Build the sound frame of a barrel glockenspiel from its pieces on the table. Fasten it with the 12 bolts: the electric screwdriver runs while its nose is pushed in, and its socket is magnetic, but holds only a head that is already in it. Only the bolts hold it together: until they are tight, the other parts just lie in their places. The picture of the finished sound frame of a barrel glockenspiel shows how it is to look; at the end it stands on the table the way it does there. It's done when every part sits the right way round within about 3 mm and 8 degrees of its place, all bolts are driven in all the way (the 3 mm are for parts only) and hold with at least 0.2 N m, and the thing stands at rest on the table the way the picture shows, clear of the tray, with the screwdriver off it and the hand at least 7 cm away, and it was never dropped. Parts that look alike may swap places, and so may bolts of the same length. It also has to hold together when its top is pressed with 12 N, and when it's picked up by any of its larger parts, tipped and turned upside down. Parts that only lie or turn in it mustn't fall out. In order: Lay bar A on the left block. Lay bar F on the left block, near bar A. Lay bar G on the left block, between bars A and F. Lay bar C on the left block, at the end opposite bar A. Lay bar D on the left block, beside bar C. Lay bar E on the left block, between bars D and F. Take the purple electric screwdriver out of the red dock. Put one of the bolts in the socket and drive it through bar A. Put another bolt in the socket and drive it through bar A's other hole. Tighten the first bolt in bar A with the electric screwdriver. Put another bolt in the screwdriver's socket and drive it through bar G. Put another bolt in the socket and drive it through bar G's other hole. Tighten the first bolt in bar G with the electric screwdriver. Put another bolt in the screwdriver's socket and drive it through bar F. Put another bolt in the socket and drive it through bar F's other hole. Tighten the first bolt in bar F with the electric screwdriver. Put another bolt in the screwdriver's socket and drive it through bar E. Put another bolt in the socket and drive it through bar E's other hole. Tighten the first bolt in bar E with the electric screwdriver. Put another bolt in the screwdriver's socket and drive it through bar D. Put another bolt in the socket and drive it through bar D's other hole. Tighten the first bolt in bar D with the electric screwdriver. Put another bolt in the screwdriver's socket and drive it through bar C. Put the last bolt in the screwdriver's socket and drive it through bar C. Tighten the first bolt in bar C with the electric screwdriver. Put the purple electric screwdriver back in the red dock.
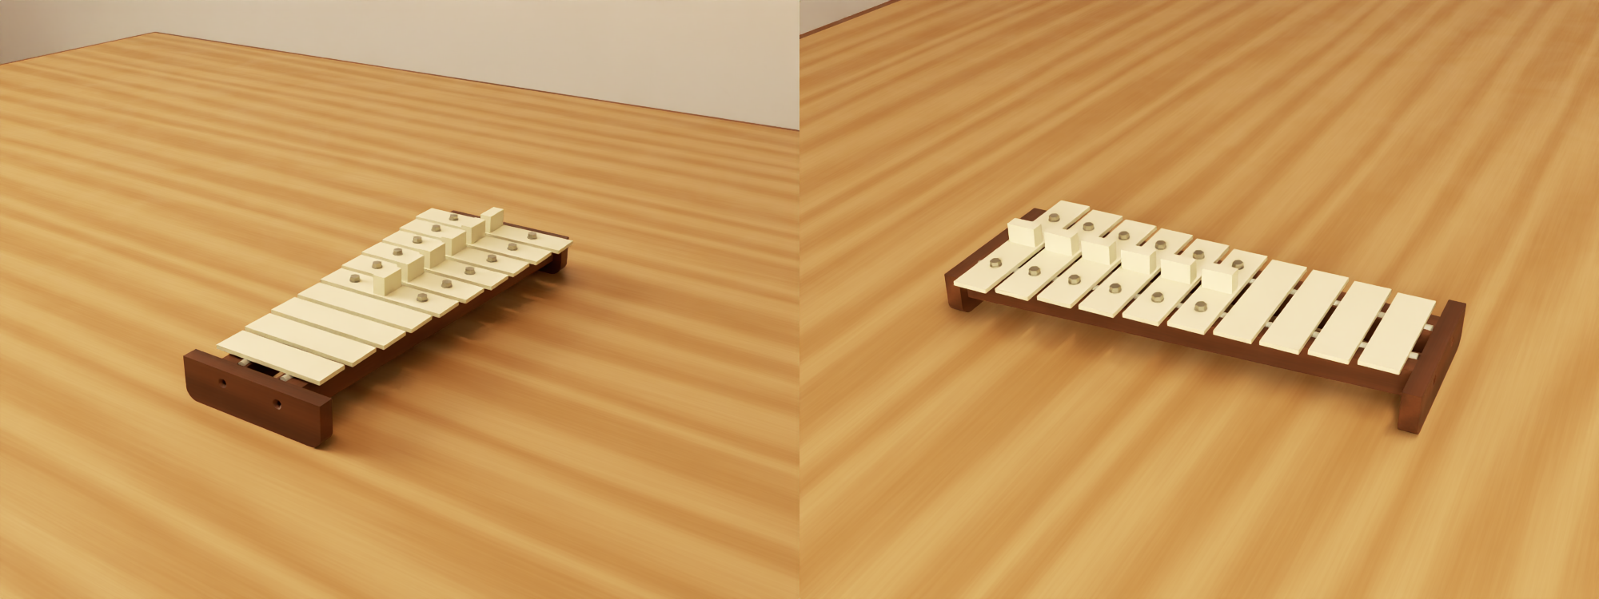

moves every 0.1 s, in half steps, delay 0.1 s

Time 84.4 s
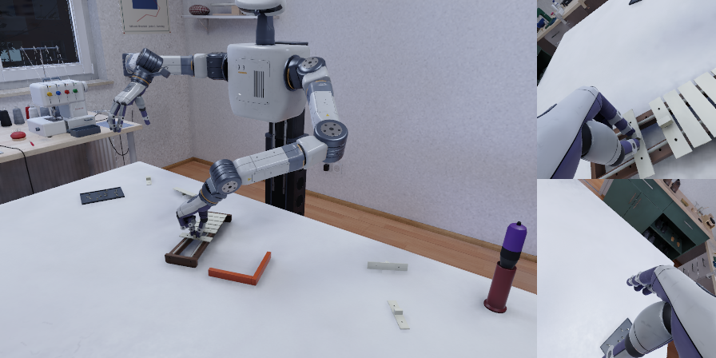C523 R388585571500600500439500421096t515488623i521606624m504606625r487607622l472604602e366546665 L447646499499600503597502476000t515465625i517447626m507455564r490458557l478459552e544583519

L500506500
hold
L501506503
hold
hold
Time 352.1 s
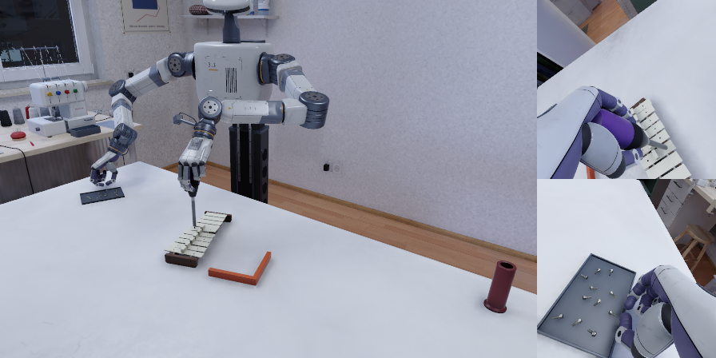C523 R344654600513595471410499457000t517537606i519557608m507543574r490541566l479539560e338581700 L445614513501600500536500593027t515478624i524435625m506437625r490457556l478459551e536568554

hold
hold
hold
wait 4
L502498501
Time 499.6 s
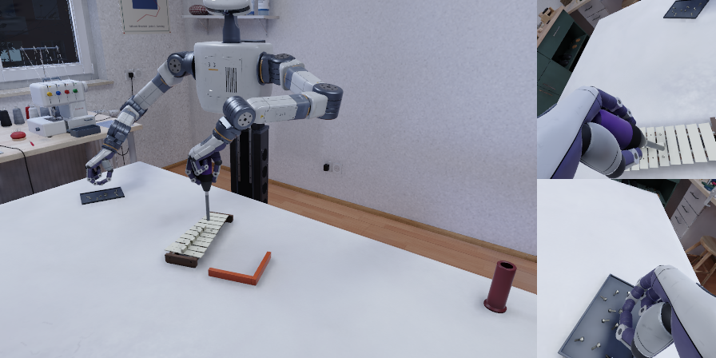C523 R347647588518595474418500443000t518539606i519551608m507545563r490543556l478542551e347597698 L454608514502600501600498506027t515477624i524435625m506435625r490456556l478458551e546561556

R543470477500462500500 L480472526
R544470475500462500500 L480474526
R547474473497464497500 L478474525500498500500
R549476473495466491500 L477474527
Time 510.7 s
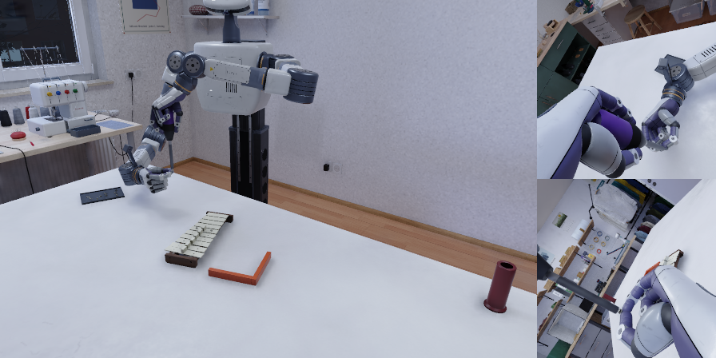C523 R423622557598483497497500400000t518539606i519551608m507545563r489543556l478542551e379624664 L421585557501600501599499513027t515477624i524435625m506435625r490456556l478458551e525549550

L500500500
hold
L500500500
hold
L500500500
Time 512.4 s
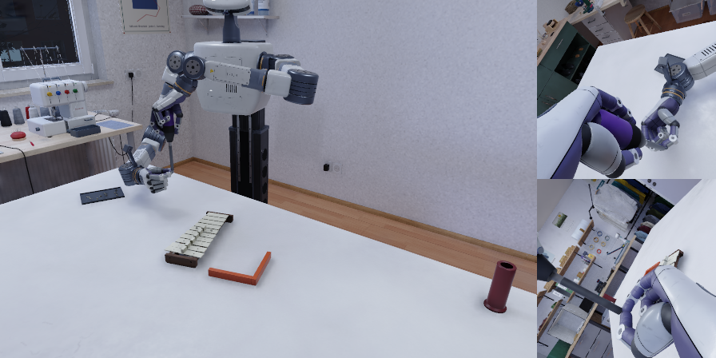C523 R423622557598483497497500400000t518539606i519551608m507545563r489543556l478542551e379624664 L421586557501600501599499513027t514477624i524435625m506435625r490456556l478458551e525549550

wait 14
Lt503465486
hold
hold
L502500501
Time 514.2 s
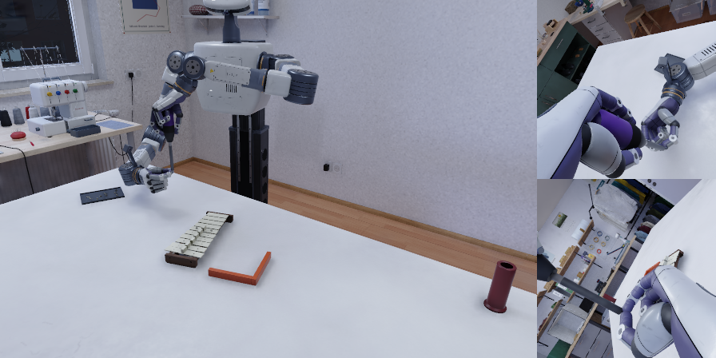C523 R423622557598483497497500400000t517539606i519551608m507545563r489543556l478542551e379624664 L421586557501600501599499513027t515477624i524435625m506435625r490456556l478458551e525549550

L504500502
L503498503
hold
L498498504500498500500
L497500503500496500500
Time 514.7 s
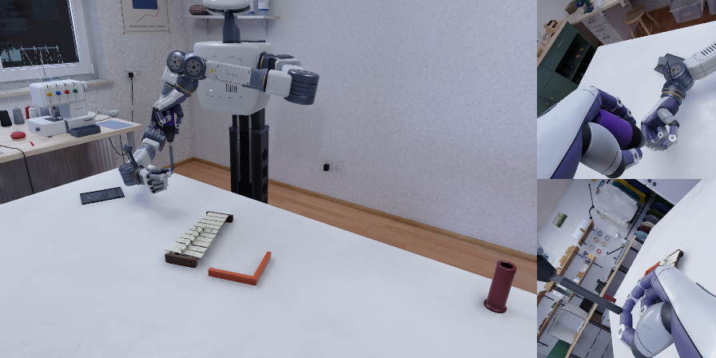C523 R423622557598483497497500400000t517539607i519551608m507545563r489543556l478542551e379624664 L421586557501600501599499513027t515477624i524435625m506435625r490456556l478458551e526549550

L497500503500492500500
L497498501500488500500
L496498498500486500500
L499498497502482501500
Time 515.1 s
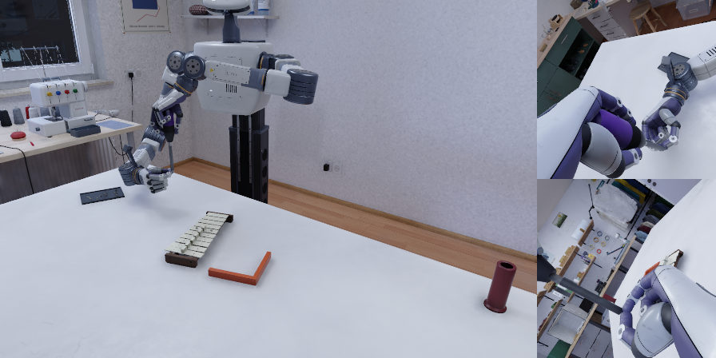C523 R422622557598483497497500400000t517540606i519551608m507545563r489543556l478542551e379624664 L420586557501600501598499520027t514477624i524435625m506435625r490456556l478458551e525549549

L499498497502478501500
L501498498500472500500
L502498501500468500500
L502498501499466502500
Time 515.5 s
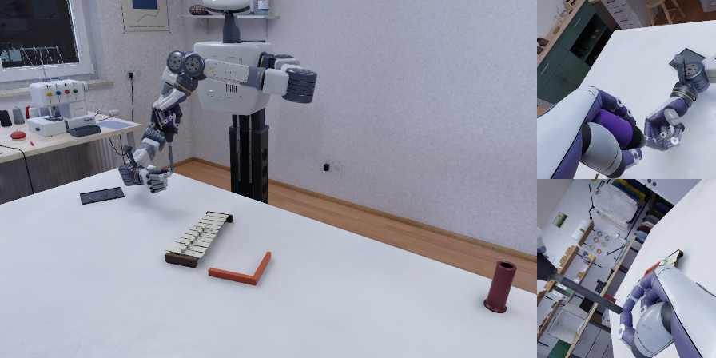C523 R422622557598483497497500400000t517540606i519551608m507545563r489543556l478542551e379624664 L420586557501600502593498537027t514477624i524435625m506435625r490456556l478458551e523548549

Ri504482486 L502498501499466502500
Rt503519486 L500498500500466500500
L500498500500472500500
L499498502500478500500
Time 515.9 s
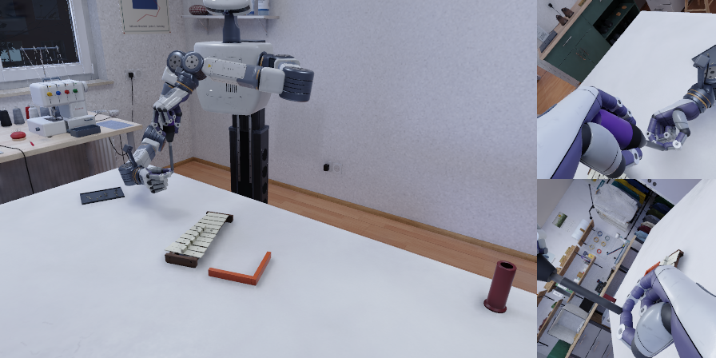C523 R423622557598483497497500400000t517540606i519551608m507545563r489543556l478542551e379624664 L421586557500600502581499559027t514477624i524435625m506435625r490456556l478458551e520547549

L500498500500484500500
hold
hold
hold
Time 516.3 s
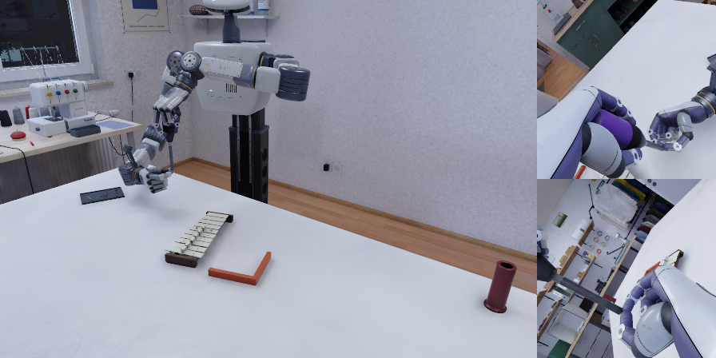C523 R423622557598483497497500400000t517540606i519551608m507545563r489543556l478542551e379624664 L421586557500600502575499566027t514477624i524435625m506435625r490456556l478458551e519547549

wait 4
L501500503
Le500492500
hold
L500498500
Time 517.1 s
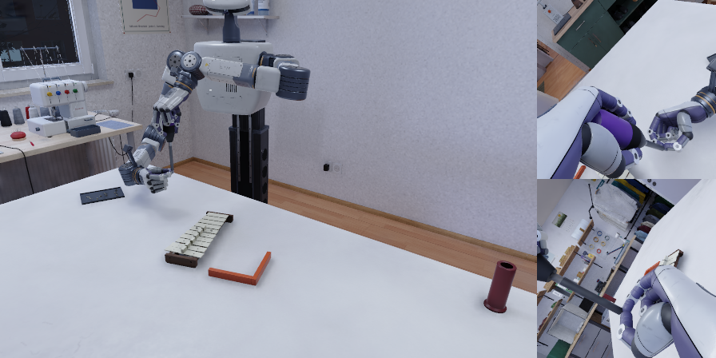C523 R423622557598483497497500400000t517540606i519551608m507545563r489543556l478542551e379623664 L421586557500600501575499566027t514477624i524435625m506435625r490456556l478458551e519546549

hold
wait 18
Rt503517488i504484488r500501500
Rt502513492i503488492
Rt501510494i502491494
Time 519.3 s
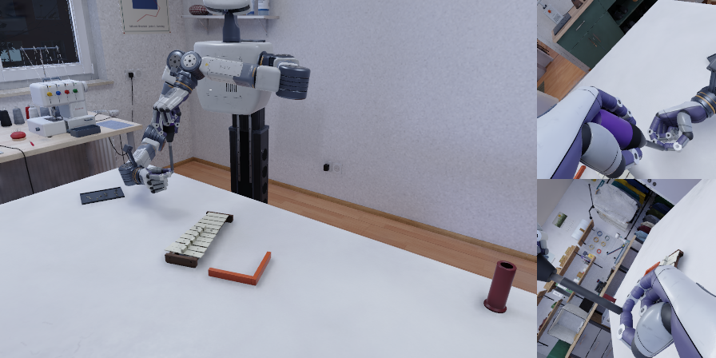C523 R422622557598483497497500400000t517540606i519551608m507545563r490543556l478542551e379623664 L421586557500600502575499566027t514477624i524435625m506435625r490456556l478458551e519546549

Rt501507496i501493496
Rt501506497i501495497
R500502500t501504497i501496497
R500504500i501497498m500500501r500499501l501500501
R500506500t501503498m500499503r500499502l501499502
R499510502i500498499m500499504r500499503l501499503
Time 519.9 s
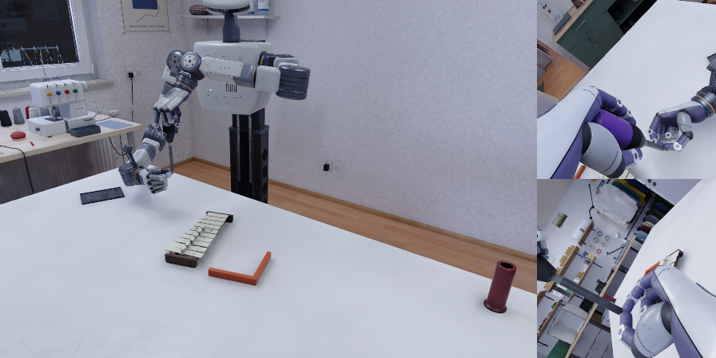C523 R422623556598483497497500400000t518539606i519551608m507545564r490542557l478541552e379623663 L421586557500600502575499566027t514477624i524435625m506435625r490456556l478458551e519546549

R499514502t500502499m500499504r500499503l500499503
R499514502i500499499m500500504r500499503l500499503
R500510500i500499499r500499503 Lt504465486
R502508501t500501500m499500503l501499502 L500498500
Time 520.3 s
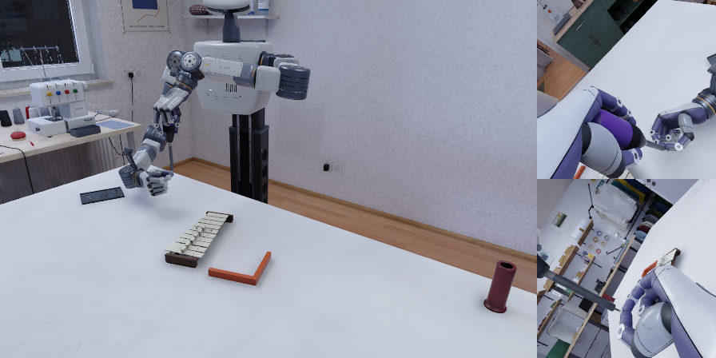C523 R422625557598483497497500400000t518540606i519551608m507544569r490541561l478540555e380624663 L421586557500600502575499566027t515477624i524435625m506435625r490456556l478458551e519546549

R502506501r500499502l501500502
Rm500500502
Rr500500501l500500501
Rr500500501
Rm500500501
Rl500500501
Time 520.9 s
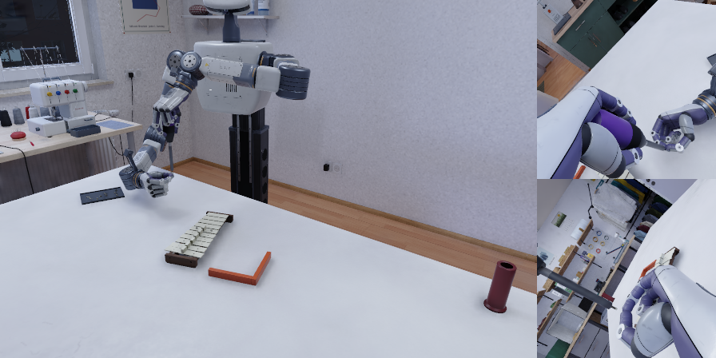C523 R422626557598483497497500400000t518540606i519551608m507543571r490540564l479540558e381624663 L421586557500600502575499566027t515477624i524435625m506435625r490456556l478458551e519546549

hold
Lt503465486
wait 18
Lt502465486
hold
hold
R488498501501500503500t500504498i501496497 L502498495500498500500
R461498505500500509500t501510494i502490493m500500499r500500499l500500498 L511496481500492500500
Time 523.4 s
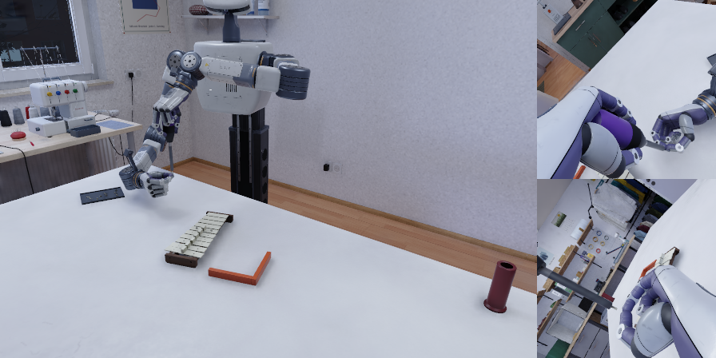C523 R422626557598483497497500400000t518540606i519551608m507543571r490540564l479540558e380624663 L421586557500600502575499566027t515477624i524435625m506435625r490456556l478458551e519546549

R449496506500500515500t502512492i503488492m500500497r500500497 L519500462500488500500
R461498509500500524500t503517488i504484488l501501498 L528510442500484500500
R472498509502500531500t502515491i503487491m500500497r500500497l501501498 L535520426500480500500
R474500510502500536500t503518488i504485488m500500497r500501497l501501498 L539524417500478500500
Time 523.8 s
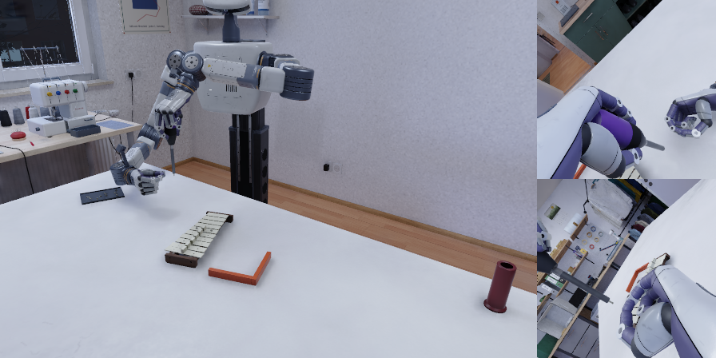C523 R414626558600497496496500400000t518540606i519550607m507543569r490540561l479540556e371620666 L425588547500600502568499573027t515477624i524435625m506435625r490456556l478458551e525548550

R468498512501500538500t502516489i503486489r500500498 L539528412500480500500
R462498516501500538500t502510493i502493494m500500502r500500502l501499501 L538530414498480499500
R461500520501500538500t500501498i500502499m499501504r500500504l500499504e439460519 L538534414498480499500e524510504
R459500519501500538500t500497500i499506501m499500504r500500504l500499504 L540538413498480499500
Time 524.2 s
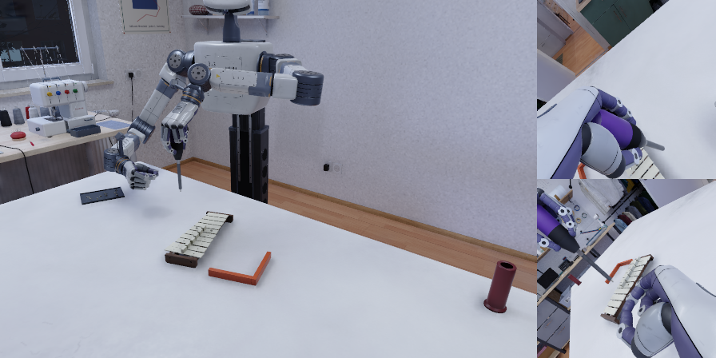C523 R406627561597525496496500400000t518541606i519550607m507543568r490541560l479540555e359612670 L434595528500600502556498583027t515477624i524435625m506435625r490456556l478458551e532551551

R459500519501500538500i499506501l500499504 L541540417500480500500
R456502520503500538500m500500502r500500502l500500502 L536540428500482500500
R454502519503504538500m500500502r500500502 L528538442498484499500
R455504522502508536500t500499500m500500502r500500502 L518534460497486501500
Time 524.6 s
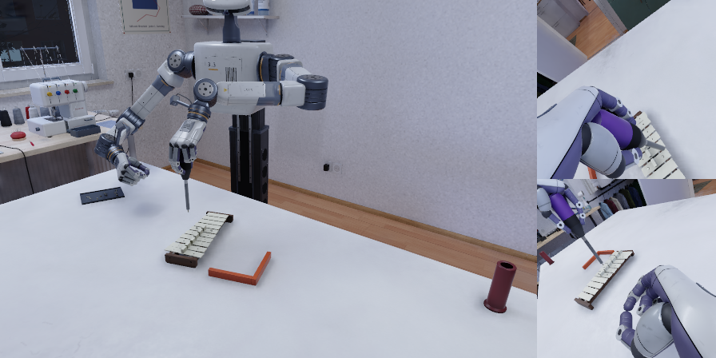C523 R397629565586551496496500400000t518538606i519556608m506544571r490541564l479539559e349603674 L442604511500600502544498590027t515477624i524435625m506435625r490456556l478458551e534555551

R455504524503514534500t500499500i500501500m500500502 L511528474499490502500
R456506525505516533500m500500502 L508518486500494500500
R457506523505518533500t500499500 L503512493
R455506522505518533500 L501506498498498499500
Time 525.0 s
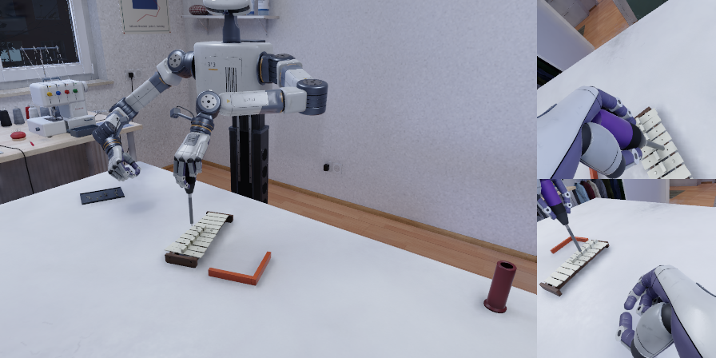C523 R386631570569571490485501401000t518537606i519557608m506543574r490541566l479539559e342594681 L444610506500600502538498593027t515477624i524435625m506435625r490456556l478458551e534558552

R455510524506520531500t500499500i500501500 L500502500
R455512524509522530500
R453512523509522530500t500499500
R451514522509524528500
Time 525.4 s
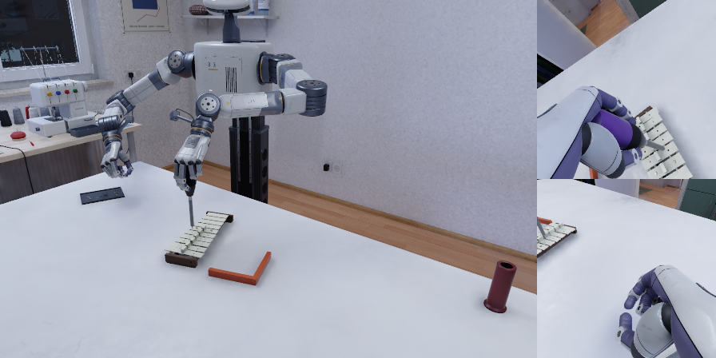C523 R376633574549586485470500405000t518536606i519558608m506544574r490541566l479539559e339589686 L444610506500600501537499593027t515477624i524435625m506435625r490456556l478458551e534558552

R448516523510526526500t500499500
R448516525512526523500
R444520528508530517500
R438526532505534509500
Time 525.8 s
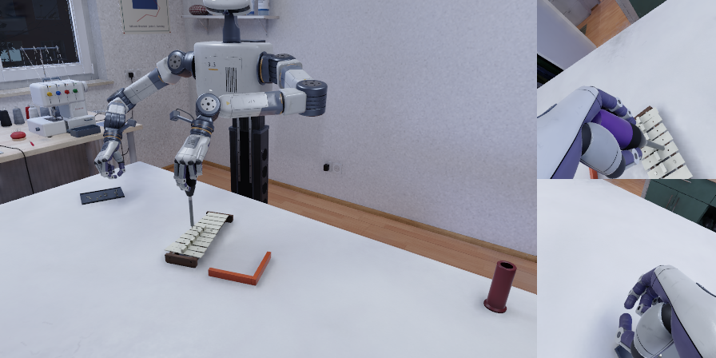C523 R363637579530594484452500412000t517536606i519558608m506544574r490541566l479539559e339588690 L444610506500600501537499593027t515477624i524435625m506435625r490456556l478458551e534558552

R437532534501536503500
R439536530500538500500
R448538523500536500500 Lt503465486
R460536517502532501500
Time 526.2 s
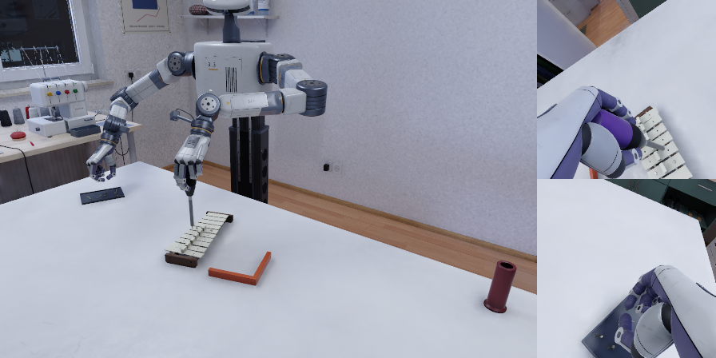C523 R350644585523595477430500429000t517536606i519558608m506544574r490541566l479539559e342590696 L444610506500600501537499593027t515477624i524435625m506435625r490456556l478458551e534558552

R470534513502526501500
R481530509499522502500
R488526503499516502500
R495520502500508500500
